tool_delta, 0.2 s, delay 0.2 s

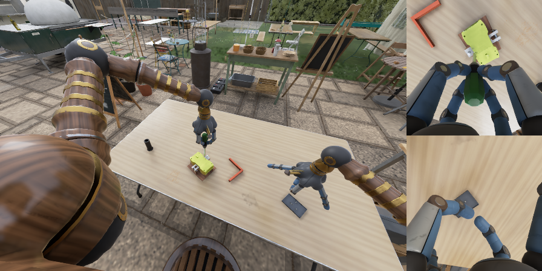R 473 700 308, -5 100 5, 72 0 70, 7, tips 0 -13 163, 146 0 158, 0 14 163, -146 0 158. L 8 614 552, 1 100 -1, -54 0 -84, 25, tips 0 22 178, 22 0 179, 0 -23 178, -22 0 178. Base. Head 23 46. Camera 1637, 0 72 69, 100 0 0

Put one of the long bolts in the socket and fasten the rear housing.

R447516575500492500501t500500500i500500500m500499501r500500500 L496501510501500497485t503473483i460501471m501537474r537500474 B500500500 E499500
